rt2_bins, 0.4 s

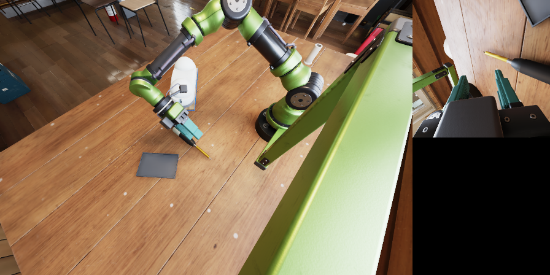R 208 297 105, -74 -12 -66, 66 7 -75, 50. Camera 21 451 527, 30 -36 -88, -77 -64 0

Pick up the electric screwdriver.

0 147 127 124 50 125 60 120
